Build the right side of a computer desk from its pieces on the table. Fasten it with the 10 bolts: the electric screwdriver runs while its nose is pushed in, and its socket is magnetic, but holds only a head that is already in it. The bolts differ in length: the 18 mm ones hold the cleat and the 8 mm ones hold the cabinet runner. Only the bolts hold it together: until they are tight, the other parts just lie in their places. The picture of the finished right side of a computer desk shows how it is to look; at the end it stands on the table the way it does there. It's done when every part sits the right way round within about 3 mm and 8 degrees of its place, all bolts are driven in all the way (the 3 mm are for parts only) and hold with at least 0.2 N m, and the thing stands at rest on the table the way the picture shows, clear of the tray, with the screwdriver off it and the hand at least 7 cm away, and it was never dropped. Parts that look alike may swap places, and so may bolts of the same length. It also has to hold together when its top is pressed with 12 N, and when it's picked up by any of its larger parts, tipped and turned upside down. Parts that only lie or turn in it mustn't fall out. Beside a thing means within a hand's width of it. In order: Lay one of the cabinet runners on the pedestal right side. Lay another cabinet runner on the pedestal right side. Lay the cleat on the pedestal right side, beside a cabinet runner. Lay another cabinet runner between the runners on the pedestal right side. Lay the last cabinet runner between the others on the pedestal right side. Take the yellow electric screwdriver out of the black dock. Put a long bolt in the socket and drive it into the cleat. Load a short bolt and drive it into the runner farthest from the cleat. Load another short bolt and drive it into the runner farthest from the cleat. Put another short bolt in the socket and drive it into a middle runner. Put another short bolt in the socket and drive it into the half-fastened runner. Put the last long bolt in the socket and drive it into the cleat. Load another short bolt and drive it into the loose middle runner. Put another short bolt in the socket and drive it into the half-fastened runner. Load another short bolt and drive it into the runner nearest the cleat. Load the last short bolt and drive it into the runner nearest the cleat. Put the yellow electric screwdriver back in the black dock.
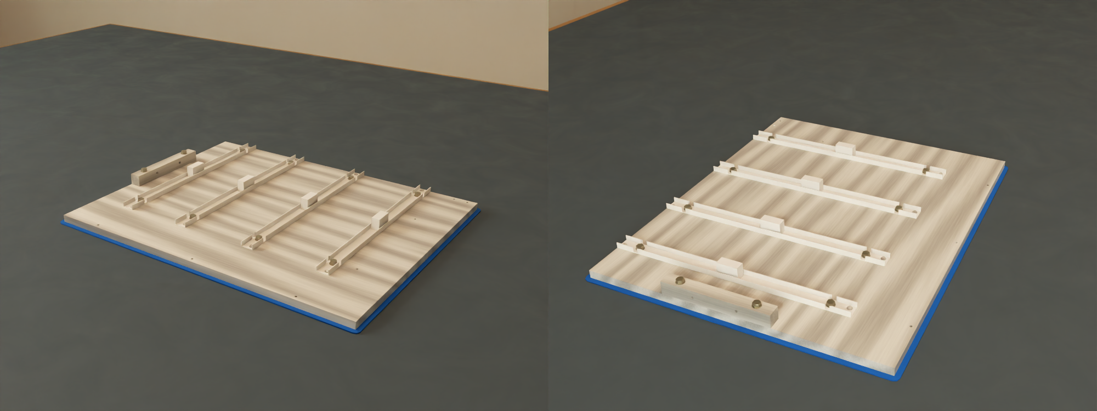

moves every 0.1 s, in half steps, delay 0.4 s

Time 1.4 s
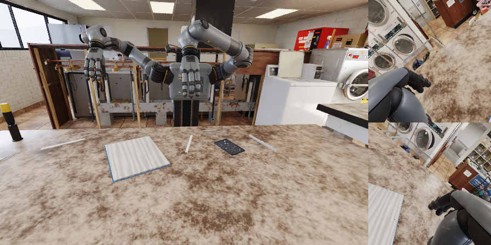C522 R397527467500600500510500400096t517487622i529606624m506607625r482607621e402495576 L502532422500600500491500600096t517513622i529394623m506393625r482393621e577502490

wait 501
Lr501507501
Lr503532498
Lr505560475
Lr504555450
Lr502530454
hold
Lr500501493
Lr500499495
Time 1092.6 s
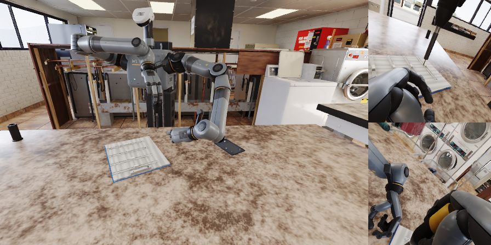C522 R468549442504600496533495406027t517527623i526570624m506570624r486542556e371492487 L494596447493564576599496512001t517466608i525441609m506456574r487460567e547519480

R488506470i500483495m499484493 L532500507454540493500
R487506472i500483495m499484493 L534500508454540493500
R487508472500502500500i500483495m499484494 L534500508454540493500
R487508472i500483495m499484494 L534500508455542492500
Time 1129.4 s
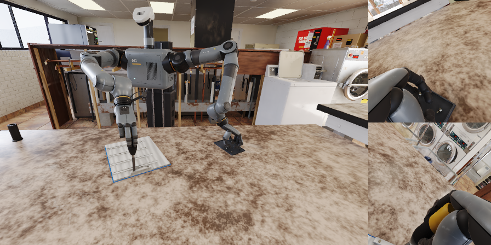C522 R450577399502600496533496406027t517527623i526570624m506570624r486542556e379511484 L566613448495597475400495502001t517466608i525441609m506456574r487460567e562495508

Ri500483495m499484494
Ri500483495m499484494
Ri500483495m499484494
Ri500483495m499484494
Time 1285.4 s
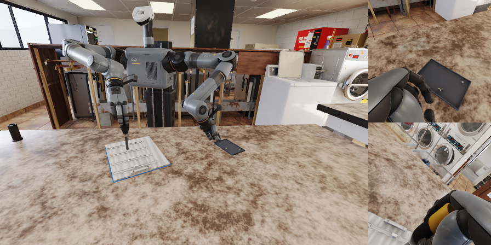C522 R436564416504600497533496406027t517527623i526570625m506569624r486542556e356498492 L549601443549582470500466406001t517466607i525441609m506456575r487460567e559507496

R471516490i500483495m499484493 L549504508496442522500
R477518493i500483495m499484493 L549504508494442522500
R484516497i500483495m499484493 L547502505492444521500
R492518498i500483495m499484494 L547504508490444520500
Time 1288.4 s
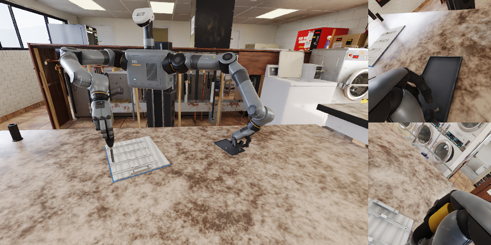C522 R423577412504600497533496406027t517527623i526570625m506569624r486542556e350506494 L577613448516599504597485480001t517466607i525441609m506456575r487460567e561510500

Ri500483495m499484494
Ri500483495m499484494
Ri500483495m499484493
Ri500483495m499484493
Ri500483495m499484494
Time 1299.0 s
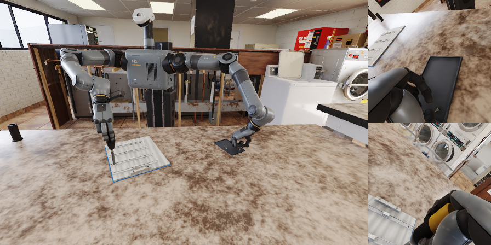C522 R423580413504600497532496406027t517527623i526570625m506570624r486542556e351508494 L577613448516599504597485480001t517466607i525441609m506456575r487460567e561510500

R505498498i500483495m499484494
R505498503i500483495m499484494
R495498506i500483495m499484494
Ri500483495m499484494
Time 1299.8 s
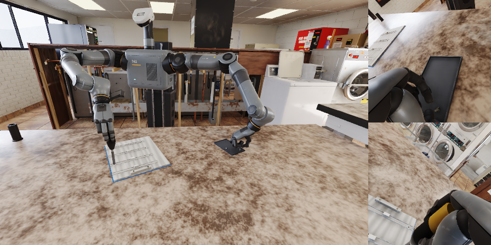C522 R423580413503600497533496406027t517527623i526570625m506570624r486542556e350508494 L577613448516599504597486480001t517466607i525441609m506456575r487460567e561510500

Ri500483495m499484494
Ri500483495m499484494
Ri500483495m499484494
Ri500483495m499484494
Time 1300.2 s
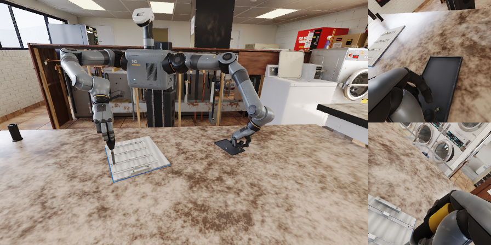C522 R423580413504600497533496406027t517527623i526570624m506570624r486542556e350508494 L577613448516599504597485480001t517466607i525441609m506456575r487460567e561510500

Ri500483495m499484494
Ri500483495m499484494
R499498502i500483495m499484494
Ri500483495m499484494
Ri500483495m499484494
Ri500483495m499484494
Ri500483495m499484494
Ri500483495m499484494
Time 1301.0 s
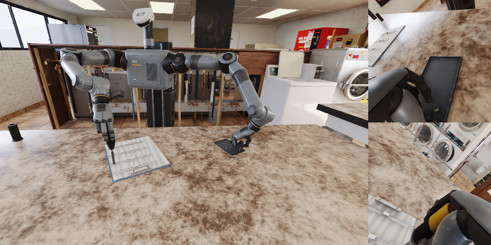C522 R423580413504600497533496406027t517527623i526570624m506570624r486542556e350508494 L577613448516599504597485480001t517466607i525441609m506456575r487460567e561510500

Ri500483495m499484494
Ri500483495m499484494
Ri500483495m499484494
Ri500483495m499484494
Ri500483495m499484494
Ri500483495m499484494
Ri500483495m499484494
Ri500483495m499484494
Ri500483495m499484494
Ri500483495m499484494
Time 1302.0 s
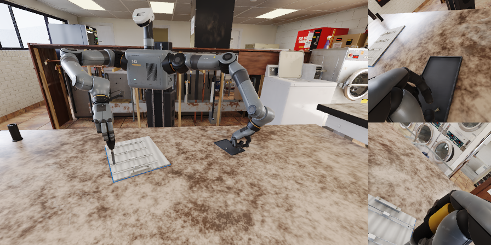C522 R423580413504600497533496406027t517527623i526570624m506570624r486542556e350508494 L577613448516599504597485480001t517466607i525441609m506456575r487460567e561510500

Ri500483495m499484494
Ri500483495m499484494
Ri500483495m499484494
Ri500483495m499484494
Ri500483495m499484494
Ri500483495m499484494
Ri500483495m499484494
Ri500483495m499484494
Ri500483495m499484494
Ri500483495m499484494
Ri500483495m499484494
Ri500483495m499484494
Ri500483495m499484494
R500504500i500483495m499484494
R500508500i500483495m499484494
R499510502i500483495m499484494
R497512501i500483495m499484494
Ri500483495m499484494
Ri500483495m499484494
Ri500483495m499484494
Ri500483495m499484494
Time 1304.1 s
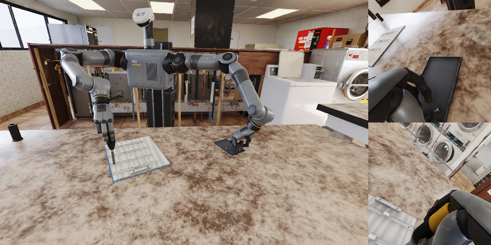C522 R423581413504600496533495406027t517527623i526570624m506570624r486542556e350508494 L577613449516599503597485480001t517466607i525441609m506456575r487460567e561510500

R498510499i500483495m499484494
R496510498i500483495m499484494
R495510497i500483496m499484494
R495510496i500483496m499484494
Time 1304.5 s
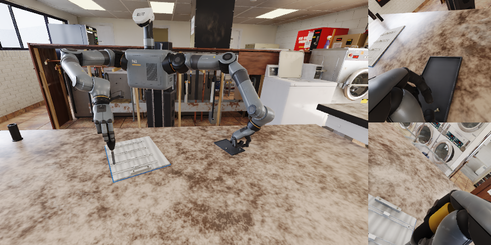C522 R423581413504600496533495406027t517527623i526570624m506570624r486542556e350508494 L577613449516599504597485480001t517466607i525441609m506456575r487460567e561510500

Ri500483495m499484494
Ri500483495m499484494
Ri500483495m499484494
R497510501i500483495m499484494
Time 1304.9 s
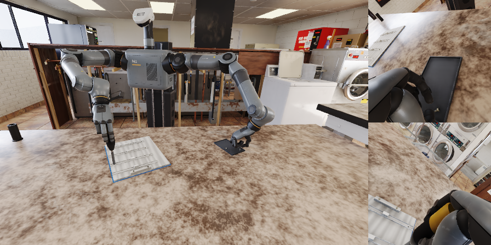C522 R423581412504600496533495406027t517527623i526571625m506570624r486542556e351509494 L577613449516599503597485480001t517466607i525441609m506456575r487460567e561510500

Ri500483495m499484494
Ri500483495m499484494
Ri500483495m499484494
R498510499i500483495m499484494
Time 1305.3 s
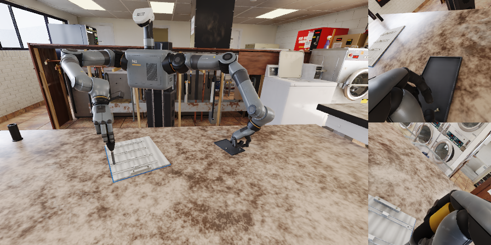C522 R423581412504600497533496406027t517527623i526571625m506570624r486542556e351509494 L577613449516599503597485480001t517466607i525441609m506456575r487460567e561510500

Ri500483496m499484494
R497510501i500483496m499484494
Ri500483495m499484494
R497512501i500483495m499484494
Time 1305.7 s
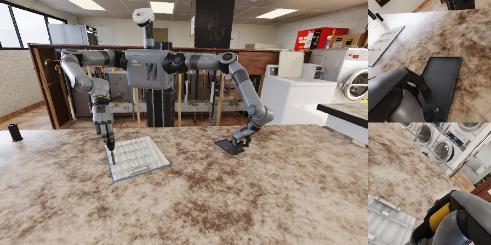C522 R423581412504600497533496406027t517527623i526570624m506570624r486542556e351509494 L577613449516599504597485480001t517466607i525441609m506456575r487460567e561510500

Ri500483495m499484494
Ri500483495m499484494
Ri500483495m499484494
Ri500483495m499484494
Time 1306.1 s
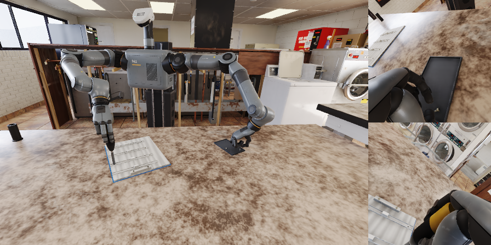C522 R423582412504600497533496406027t517527623i526571625m506570624r486542556e351509494 L577612449516599503597485480001t517466607i525441609m506456575r487460567e561510500

R499510502i500483495m499484493
Ri500483496m499484494
R498510504i500483496m499483494
R496512503t513533487i500485496m499481493
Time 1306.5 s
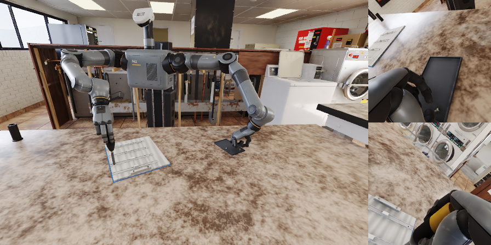C522 R423582412504600497533496406027t517527623i526571624m506570624r486542556e351509494 L577613449516599503597485480001t517466607i525441609m506456575r487460567e561510500

Rt513533487i500485496m499481493
Ri500484495m499483493
Ri500483495m499484494
Rt504533487i500482495m499484494
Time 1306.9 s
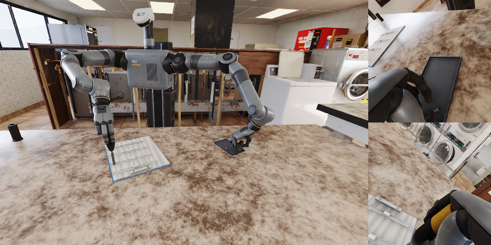C522 R423582412504600496533495406027t515527623i526570625m506570624r486542556e351509494 L577613449516599504597485480001t517466607i525441609m506456575r487460567e561510500

Ri500482495m499484494e496526503
Ri500482495m499484494 Le500500500
Ri500482495m499484494e499512502
Ri500482495m499484494
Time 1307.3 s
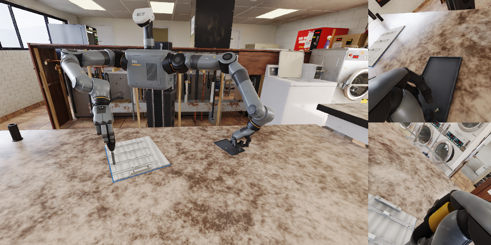C522 R423582412504600496533495406027t518527623i526571625m506569624r486542556e351509494 L577613449516599503597485480001t517466607i525441609m506456575r487460567e561510500

Ri500482495m499484494
Rt503533487i500482495m499484494
Ri500482495m499484494
Ri500482495m499484494
